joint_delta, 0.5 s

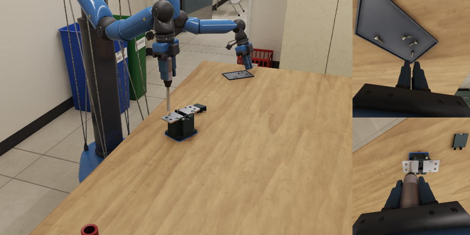R joints -9 37 79 0 -111 -4, 641 -128 255, 7 2 -100, -23 97 0, 35. L joints 56 16 72 18 -75 -54, 414 602 49, 38 4 -92, -10 100 0, 10. Torso joints 736. Base. Camera 1642 -910 737, -69 56 -46, 64 77 -2

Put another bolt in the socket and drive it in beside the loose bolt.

R500500502500498500492 L498507464505523479504 B500500500
